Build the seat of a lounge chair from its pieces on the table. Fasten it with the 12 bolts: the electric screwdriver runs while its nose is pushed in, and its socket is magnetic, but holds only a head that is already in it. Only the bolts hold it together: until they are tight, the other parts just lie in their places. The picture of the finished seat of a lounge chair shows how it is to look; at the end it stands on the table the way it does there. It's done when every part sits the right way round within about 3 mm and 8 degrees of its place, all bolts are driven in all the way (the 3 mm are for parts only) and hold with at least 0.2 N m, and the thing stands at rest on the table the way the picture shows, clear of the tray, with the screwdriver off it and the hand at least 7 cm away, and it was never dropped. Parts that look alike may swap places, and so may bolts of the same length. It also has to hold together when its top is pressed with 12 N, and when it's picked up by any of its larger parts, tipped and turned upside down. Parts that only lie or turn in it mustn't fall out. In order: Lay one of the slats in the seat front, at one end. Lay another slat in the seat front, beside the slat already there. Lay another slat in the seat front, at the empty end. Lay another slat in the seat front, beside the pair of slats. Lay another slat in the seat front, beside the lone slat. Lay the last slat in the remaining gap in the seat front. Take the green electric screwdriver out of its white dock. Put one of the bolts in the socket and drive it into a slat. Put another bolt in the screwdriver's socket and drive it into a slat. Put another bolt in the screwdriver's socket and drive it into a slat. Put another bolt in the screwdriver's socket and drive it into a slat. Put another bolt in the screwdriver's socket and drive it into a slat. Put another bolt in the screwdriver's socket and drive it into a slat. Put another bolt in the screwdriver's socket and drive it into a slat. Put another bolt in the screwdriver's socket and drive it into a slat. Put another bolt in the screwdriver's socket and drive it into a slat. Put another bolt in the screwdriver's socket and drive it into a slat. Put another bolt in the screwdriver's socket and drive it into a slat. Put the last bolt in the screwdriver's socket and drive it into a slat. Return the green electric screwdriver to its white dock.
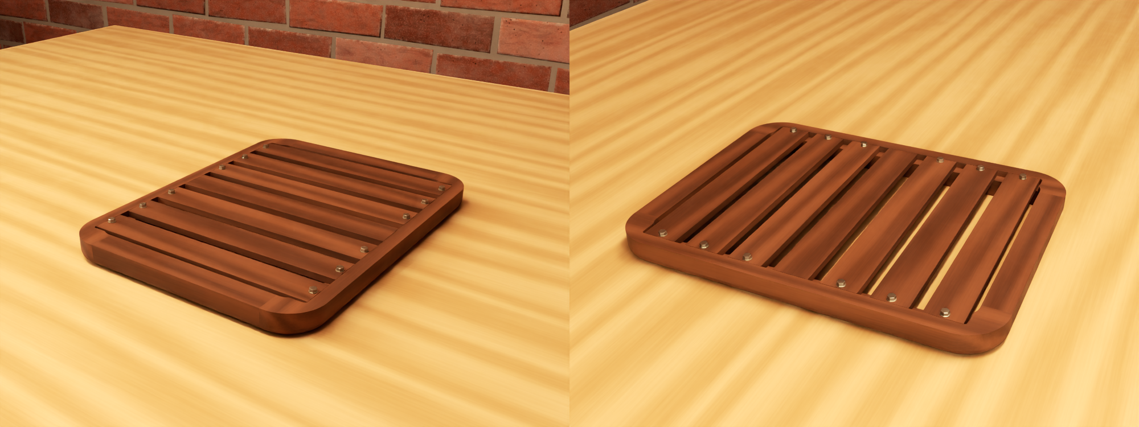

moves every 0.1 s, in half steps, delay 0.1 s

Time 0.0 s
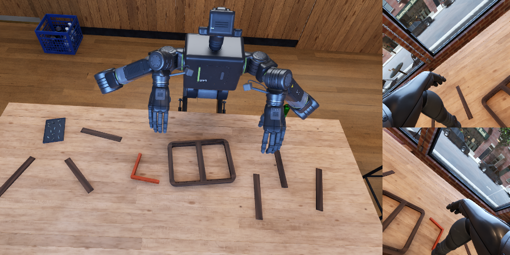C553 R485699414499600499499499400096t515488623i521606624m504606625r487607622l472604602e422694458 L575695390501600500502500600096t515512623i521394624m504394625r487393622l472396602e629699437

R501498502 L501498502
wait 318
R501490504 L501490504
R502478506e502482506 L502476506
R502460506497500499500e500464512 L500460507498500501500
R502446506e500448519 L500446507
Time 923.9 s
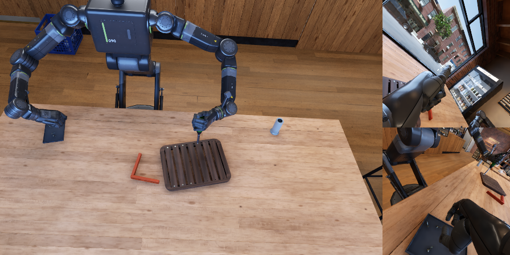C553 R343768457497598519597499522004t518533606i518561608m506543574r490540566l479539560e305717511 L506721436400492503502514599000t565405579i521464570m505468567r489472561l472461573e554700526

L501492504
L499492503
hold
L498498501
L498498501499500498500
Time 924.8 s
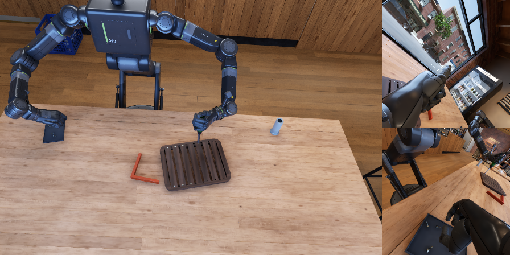C553 R343768457497598519597499522004t518533606i518561608m506543574r490540566l479539560e305717511 L507721436400491503502515599000t565405579i521465570m505468567r489472561l472461573e554700526

L498498501
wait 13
L498500501
L498508501
L498514501
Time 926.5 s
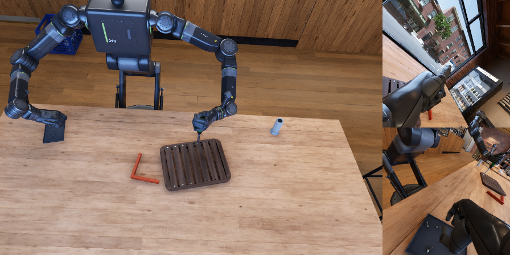C553 R343768457497598519597499522004t518533606i518561608m506543574r490540566l479539560e305717511 L507721436400491503502514599000t565405579i521464570m505468567r489472561l472461573e554701526

L499518503
L499518503
L499522503
L498518501
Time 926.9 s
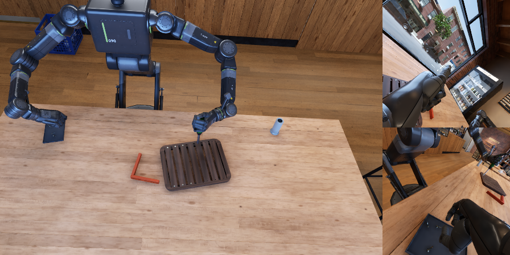C553 R343768457497598519597499522004t518533606i518561608m506543574r490540566l479539560e305717511 L507724436400492503502515599000t565405579i521464570m505468567r489472561l472461573e554702526

L500516500
hold
hold
hold
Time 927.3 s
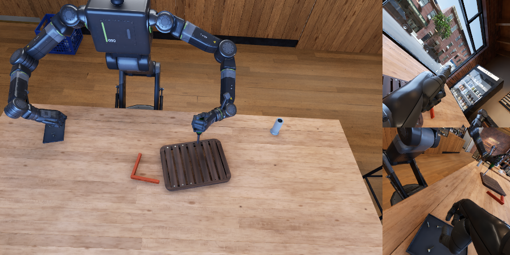C553 R343768457497598519597499522004t518533606i518561608m506543574r490540566l479539560e305717511 L506724436400493503502515599000t565405579i522464570m505468567r489472561l472461573e553702525

hold
hold
hold
hold
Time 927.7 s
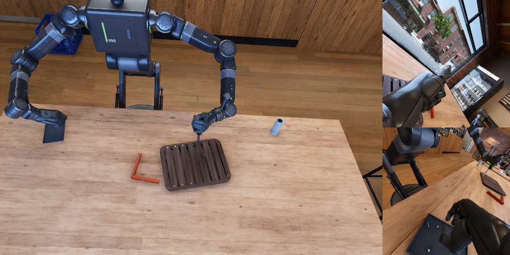C553 R343768457497598519597499522004t518533606i518561608m506543574r490540566l479539560e305717511 L506724436400493503502515599000t565405579i521464570m505468567r489472561l472461573e553702525

hold
hold
L503514501
hold
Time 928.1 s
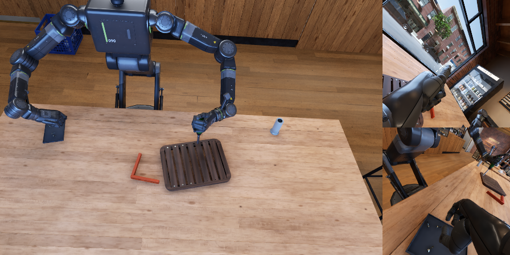C553 R343768457497598519597499522004t518533606i518561608m506543574r490540566l479539560e305717511 L506724436400493503502515599000t565405579i521464570m505468567r489472561l472461573e553702525

hold
L502514499
L502516499
hold
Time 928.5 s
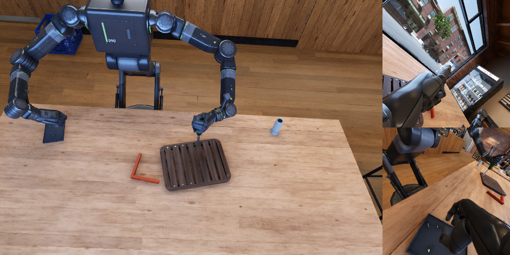C553 R343768457497598519597499522004t518533606i518561608m506543574r490540566l479539560e305717511 L506725436400493503502515599000t565405579i522464570m505468567r489472561l472461573e553702525

L503514501
hold
hold
L503514501
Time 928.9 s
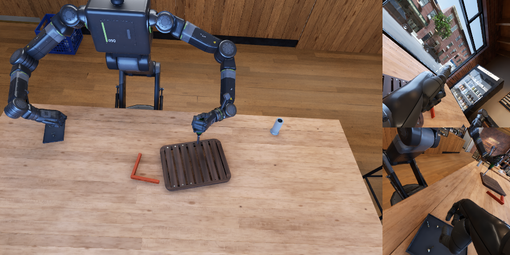C553 R343768457497598519597499522004t518533606i518561608m506543574r490540566l479539560e305717511 L506725436400493503502515599000t565405579i521464570m505468567r489472561l472461573e553702525

hold
L502516499
hold
hold
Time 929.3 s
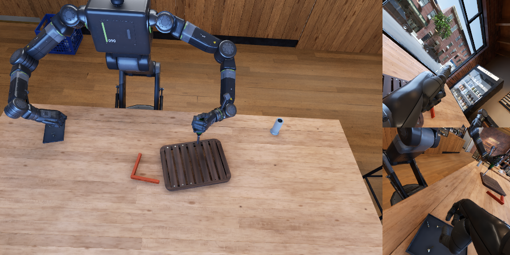C553 R343768457497598519597499522004t518533606i518561608m506543574r490540566l479539560e305717511 L506725436400493503502515599000t565405579i522464570m505468567r489472561l472461573e553703525

L503514501
hold
hold
hold
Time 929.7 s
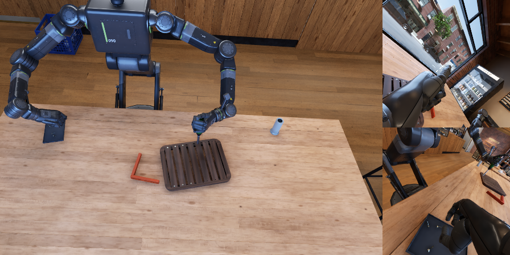C553 R343768457497598519597499522004t518533606i518561608m506543574r490540566l479539560e305717511 L506725436400493503502515599000t565405579i521464570m505468567r489472561l472461573e553703525

L503514501
hold
hold
L502514499
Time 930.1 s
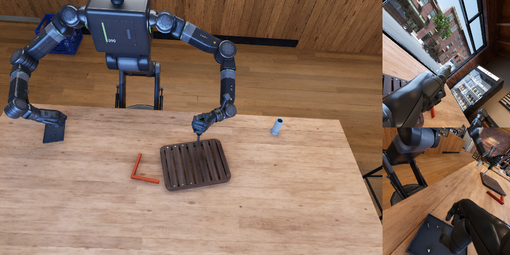C553 R343768457497598519597499522004t518533606i518561608m506543574r490540566l479539560e305717511 L506725437400493503502515599000t565405579i521464570m505468567r489472561l472461573e553703525

hold
hold
hold
L503516501
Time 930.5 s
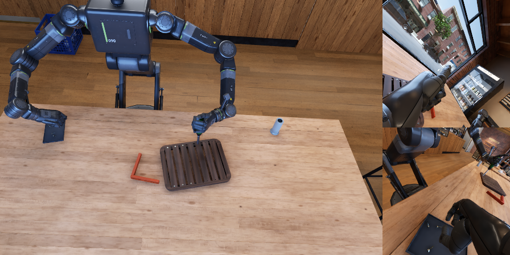C553 R343768457497598519597499522004t518533606i518561608m506543574r490540566l479539560e305717511 L506725436400493503502515599000t565405579i521464570m505468567r489472561l472461573e553703525

hold
L503514501
hold
hold
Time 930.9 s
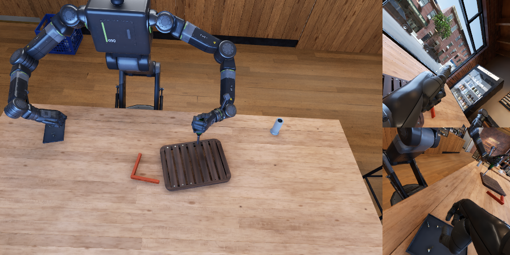C553 R343768457497598519597499522004t518533606i518561608m506543574r490540566l479539560e305717511 L506725437400493503502515599000t565405579i522464570m505468567r489472561l472461573e553703525

hold
hold
Le489534509
hold
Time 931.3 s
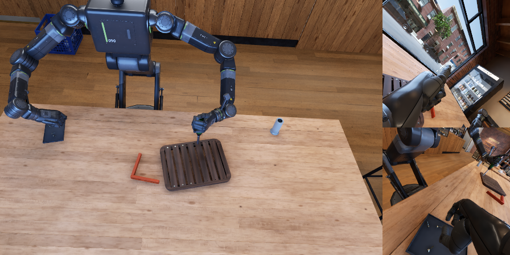C553 R343768457497598519597499522004t518533606i518561608m506543574r490540566l479539560e305717511 L506725436400493503502515599000t565405579i521464570m505468567r489472561l472461573e553704526

hold
hold
hold
hold
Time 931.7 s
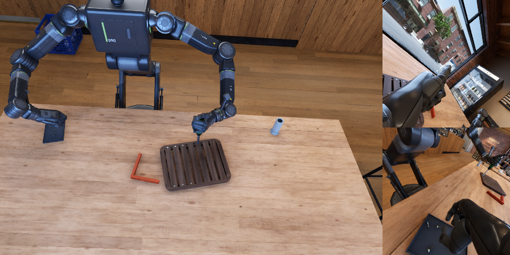C553 R343768457497598519597499522004t518533606i518561608m506543574r490540566l479539560e305717511 L506725436400493503502515599000t565405579i522464570m505468567r489472561l472461573e552706527

hold
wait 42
L502510499
L504504499
L512500504498500508500
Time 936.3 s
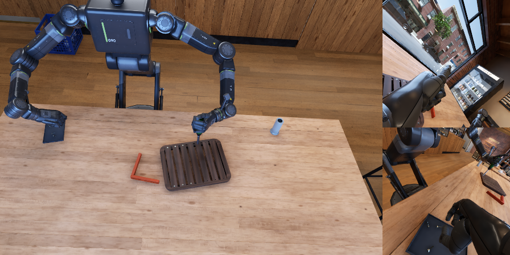C553 R343768457497598519597499522004t518533606i518561608m506543574r490540566l479539560e305717511 L506725436400493503502515599000t565405579i521464570m505468567r489472561l472461573e552706527

L524498511495500515500
L539500515492500524500
L548500519491500530500
R498502501500502500500 L555502522489500534500
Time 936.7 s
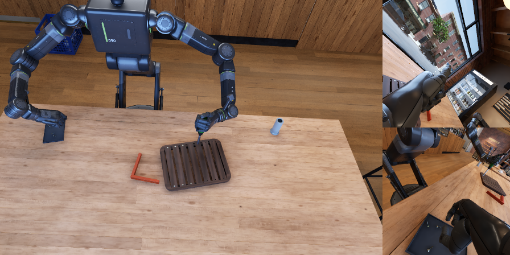C553 R343768457497598519597499522004t518533606i518561608m506543574r490540566l479539560e305717511 L513723439402479504500520598000t565405579i521464570m505468567r489472561l472461573e551709527

R498508501 L558502522487500535500
R498512504500504500500 L558508522487500535500
R498514504500504500500 L555512522489500534500
R496516505500506500500 L536510515492502524500
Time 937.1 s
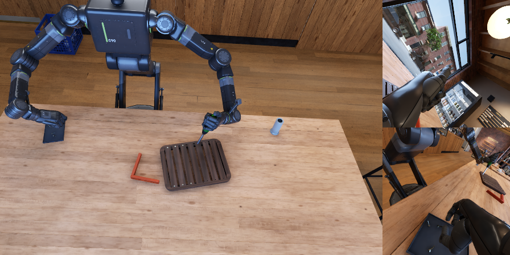C553 R343770457497598519598499520004t518533606i518561608m506543574r490540566l479539560e305718512 L524722443409458506494527596000t565405579i521465570m505468567r489472561l472461573e547716525

R495518503 L516504506
R495518503500506500500 L502496499
R498518504 L497490499500500500500
R498514504500504500500 L498482501
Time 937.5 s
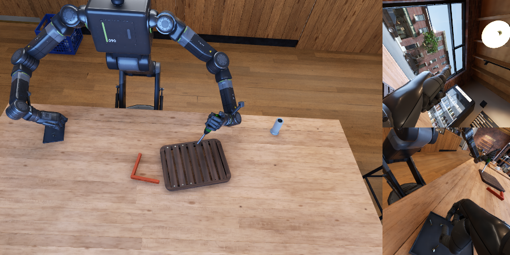C553 R342773458498598520599499517004t518533606i518561608m506543574r490540566l479539560e305719514 L527722444412454507493528596000t565405579i521465570m505468567r489472561l472461573e546718524

R499512503499504498500 L499470503
R498512501 L499460503i501498494
R498516501 L498458504
R498518501 L499460503
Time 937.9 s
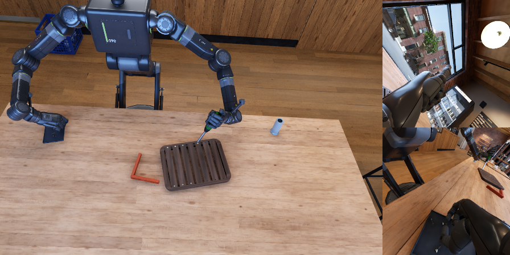C553 R342776458499598519599498515004t518533606i518561608m506543574r490540566l479539560e305719514 L527717444412453507493529596000t565405579i522465569m505468567r489472561l472461573e548715526

R498516501 L498468501i500498494
R498510501 L499478498
Ri499501501 L497488499
Ri499501502
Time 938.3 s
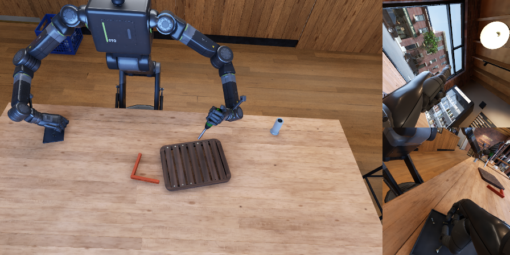C553 R343777458499598519599498515003t518533606i519559606m506543574r490540566l479539560e306720514 L527712444412453507493529596000t565405579i522465569m505468566r489472560l472461573e550712528

R496510501501500502500t499501500i499501502
Rt500501500 L497498499
Rt500503499i500499500m500500499r500500499l500500499
Rt500505498i500497499m500500497r500500497l500500497
Rt501505498i501496499m500500497
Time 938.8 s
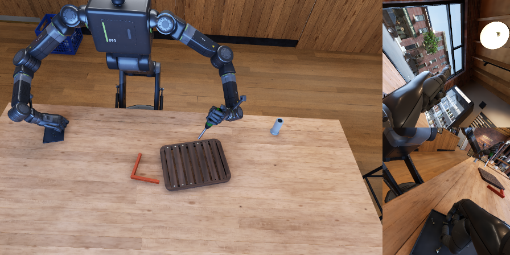C553 R343777458499598519599498515001t518535605i519559605m507543573r490540565l479539559e306720514 L527712444412453507493529596000t565405579i522465569m505468566r489472560l472461573e550712528

Ri500497500m500500497r500500497l501500497
Rt500502499m500500497r500500497l501501498
Rt500502500i500498501m500500497r500500497l500500498
Ri500498501m500500497r500500497l500500498
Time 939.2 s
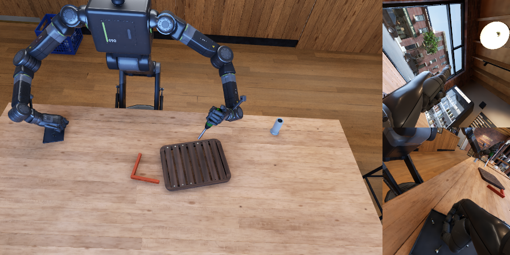C553 R343778458499598519599498515000t518540604i519556604m507543569r490540561l479540555e306721514 L527712444412453507493529596000t565405579i522465569m505468566r489472560l472461573e550712528

Rt500502500i500498501m500500497r500500497l500500498
Ri500497500m500500497r500501497l500501498
R489508505t499496503i499502503m500500505r500500505l500499504
R482508505
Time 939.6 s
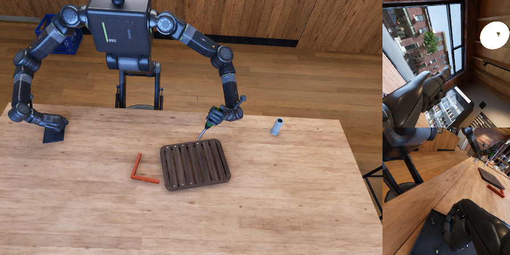C553 R343777458499598519599498515000t518541604i519555605m507543565r490541558l479540553e306720514 L527712444412453507493529596000t565405579i522465569m505468566r489472560l472461573e550712528

R476510506i499503504
R474512508t500501500m499501504r500500503l500500503
R479512509t500505500i501495501
R486514507t500505500i501494499
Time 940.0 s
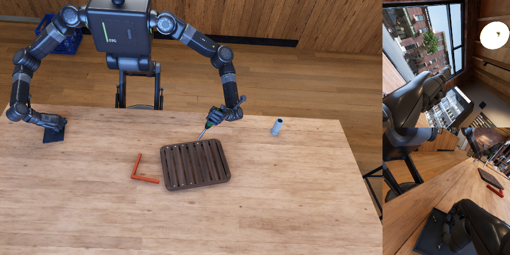C553 R340777458500598519599497515000t518538607i518560609m506544573r490540565l479539559e305720515 L527712444412453507493529596000t565405579i522465569m505468566r489472560l472461573e550712528

Rt500504500i501494499m500500501
Rt500499500i500499500
Rt500501499i500497499m500500499r500500499l500500499
Rm500500497r500500497l500500498
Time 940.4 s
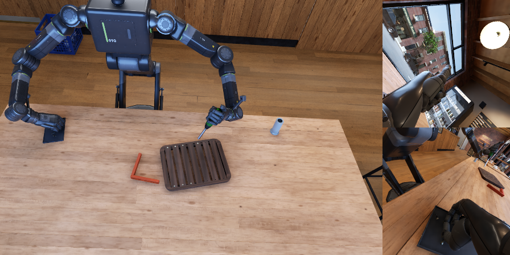C553 R339778459499598519599498515000t518541605i519555607m506544574r490540566l479539559e305720515 L527712444412453507493529596000t565405579i522465569m505468566r489472560l472461573e550712528

Ri500497499m500500497l501500497
Rm500500497r500500497
R495504503m500500497r500500497l500501498
R495500503m500500497r500501498l500501498
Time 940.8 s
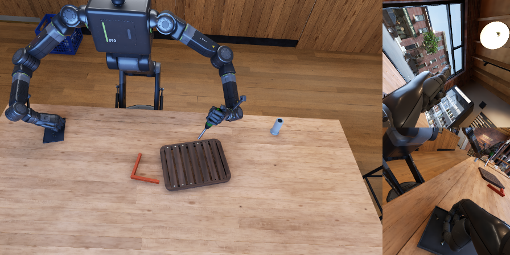C553 R339778459499598519599498515000t517541605i519555607m506544570r490540562l479539556e305720515 L527712444412453507493529596000t565405579i522465569m505468566r489472560l472461573e550712528

R497494502
R499488503r499501499l500501499
R501480502t501503499
R499478503t501504498i501497498m500500499r500501499
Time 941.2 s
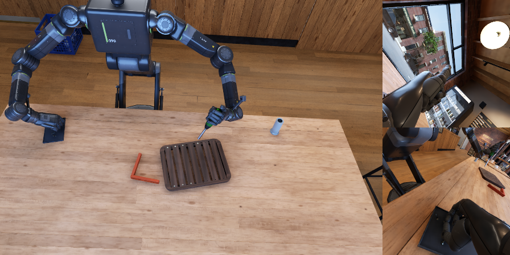C553 R339776459498598520599499515000t517541606i519554607m506544568r490541560l479540555e304719515 L527712444412453507493528596000t565405579i522465569m505468566r489472560l472461573e550712528

R498482501i501496498m500500498r500501498l500500499
Rt501505498i501495498m500501497l500500498
Rt501505497i501495497r500501498l500501498
Rm500501498r500501498l500501498
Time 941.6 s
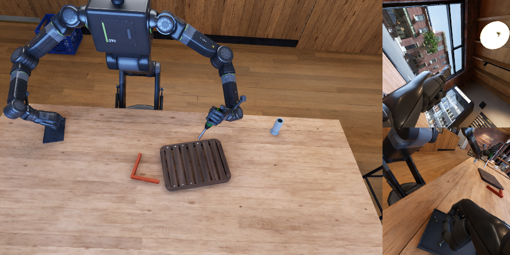C553 R339774459498598519599499515000t518541606i519554608m506544565r490542558l478541553e303718515 L527712444412453507493529596000t565405579i522465569m505468566r489472560l472461573e550712528

Rm500500498r500501498
hold
hold
hold
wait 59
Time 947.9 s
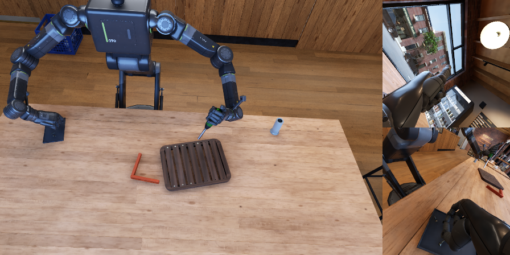C553 R339774459498598520599499515000t518541606i520554607m506545563r490543556l478542551e304718515 L527712444412453507493528596000t565405579i522465569m505468566r489472560l472461573e550712528

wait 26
R498494501 L494492502
R498472501 L479482504497504499500
R498448501502502499500 L458470509494508499500
R507430496509508496500 L431466514492512496500
R514426488517516493500 L409468519491516494500
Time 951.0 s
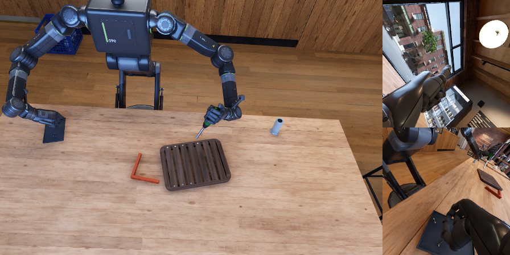C553 R339767459499598521599498514000t518541606i520554607m506545563r490543556l478542551e302716515 L522709445412454511496531595000t565405579i522465569m505468566r489472560l472461573e551710529

R522438483523520492500t500506497 L397472517490518495500
R523456480525522491500 L394474514488518496500
R526472481525522491500 L395474511490516495500
R524476482523522492500 L396472513490516495500
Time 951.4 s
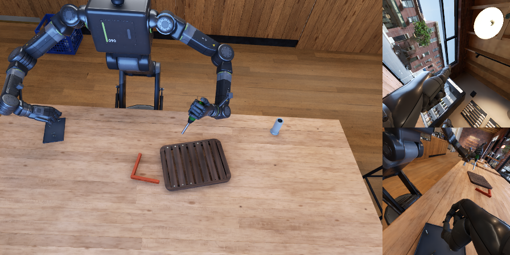C553 R343757457507594533600492502000t518542606i520554608m506545563r490543556l478542551e304715511 L505704448413457523507536593000t565405579i522465569m505468566r489472560l472461573e551710528

R525478484523522492500e512500478 L393474520490518495500
R523482485523522492500t501505497 L394474521490518495500
R523484485523522492500 L397474522490518495500
R523484485523522492500 L396474520488518496500
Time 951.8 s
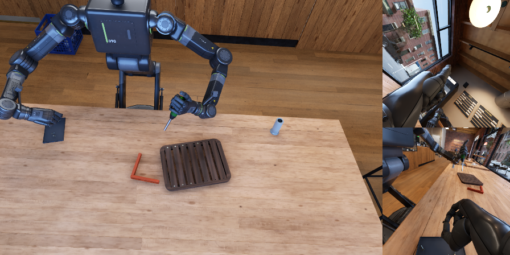C553 R349752453519586547598487483000t518542606i520554608m506545563r490543556l478542551e308716505 L482700453416461538520543588000t565405579i522465569m505468566r489472560l472461573e548714523

R523484485523522492500 L395476519488518496500
R526484485523522492500 L394474517490516495500
R525482486523522492500 L397474517490516495500
R524482489523522492500 L398474519490516495500m500496493
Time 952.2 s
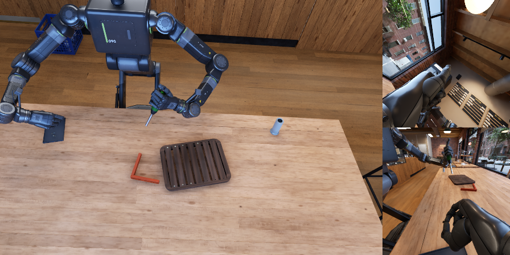C553 R355749450532576557593486466000t518542606i520554608m506545563r490543556l478542551e311717503 L462695457421466551532548582000t565405579i522465569m505468566r489472560l472461573e542719515

R523482487523522492500 L401474520490518495500
R523484487523522492500 L403472520490518495500
R523484487523524492500 L403472520488518496500
R523484487523522492500 L402472521488516496500
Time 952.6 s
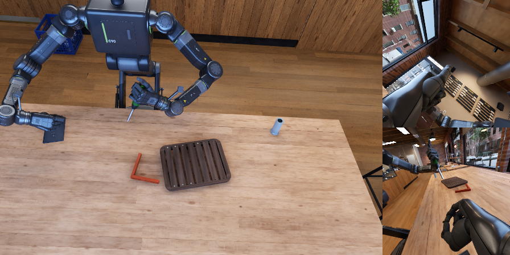C553 R360745448545564562586488451000t518542606i520554608m506545563r490543556l478542551e312719502 L443691461427472562543553574000t565405579i522465569m505468566r489472560l472461573e533722504

R525482486523522492500 L399472521487516494500
R526484485523522492500 L398472519488516493500
R527484487523522492500 L399472518490516495500
R528482489523522492500 L399472518488516496500
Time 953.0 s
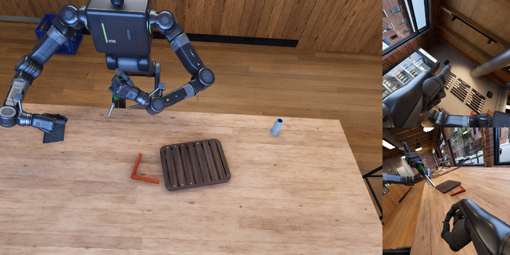C553 R365742444558551564577493436000t518542606i520554608m506545563r490543556l478542551e313721503 L423687465434479573552556564000t565405579i522465569m505468566r489472560l472461573e521722492

R532476491523522492500 L399472521488518496500
R539472494522522493500 L402476519490516495500
R549462499521520491500e491504515 L417480516491514497500
R555456504517518493500 L440484511492508498500
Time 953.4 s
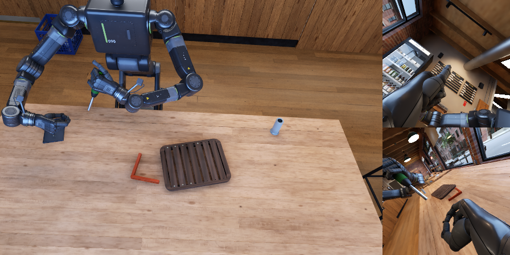C553 R371738442568539562568499426000t518542606i520554608m506545563r490543556l478542551e313722505 L406683469443485580560559554000t565405579i522465569m505468566r489472560l472461573e509720483

R550462510 L471488507494504499500
R538470514504504499500 L492494503
R524480511
R513488506
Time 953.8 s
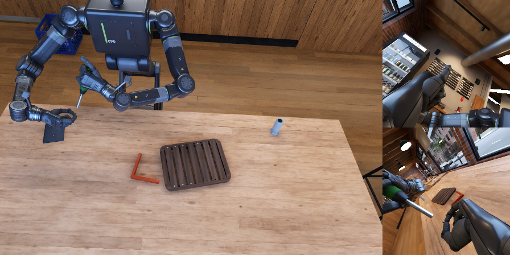C553 R381730444574532559562503421000t518542606i520554608m506545563r490543556l478542551e311722507 L398681470446488583563560550000t565405579i522465569m505468566r489472560l472461573e502718479

R507494503
R505494504
hold
hold
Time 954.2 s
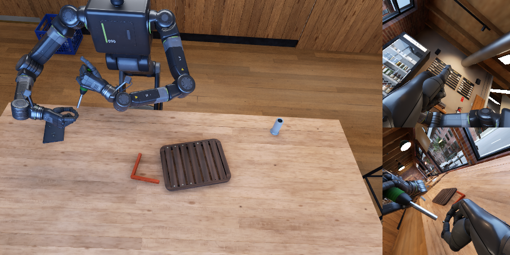C553 R383729444574531559562503421000t518542606i520554608m506545563r490543556l478542551e311722507 L398681470446488583563560550000t565405579i522465569m505468566r489472560l472461573e502719479

hold
hold
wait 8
Ri500495498
hold
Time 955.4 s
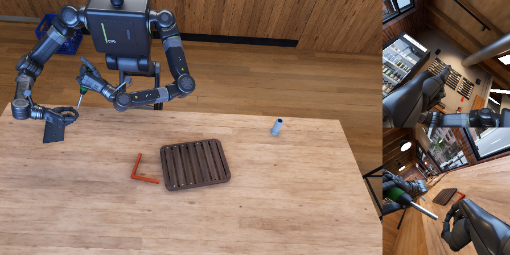C553 R383729444574532559562503421000t518542606i519554608m506545563r490543556l478542551e311722507 L398681470446488583563560550000t565405579i522465569m505468566r489472560l472461573e502719479

hold
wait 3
Ri501495497
hold
hold
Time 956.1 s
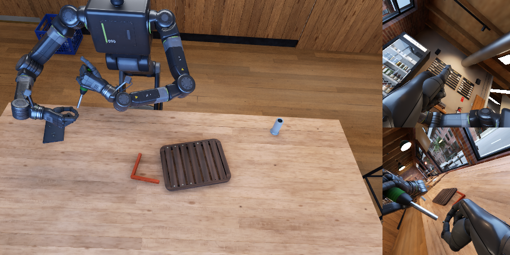C553 R383729444574532559562503421000t518541606i519554608m506545563r490543556l478542551e311722507 L398681470446488583563560550000t565405579i522465569m505468566r489472560l472461573e502719479

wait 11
R504496502500502500500
R505490504498508497500
R507486507494514494500
R507486510491518494500
R505490508492518496500
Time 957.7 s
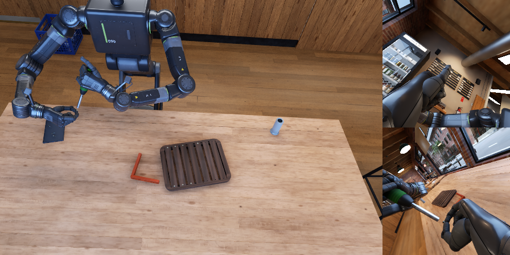C553 R383727444578531554557500418000t518541606i519554608m506545563r490543556l478542551e309723511 L398681470446488583563560550000t565405579i522465569m505468566r489472560l472461573e502719479

R503492505495512496500
hold
hold
hold
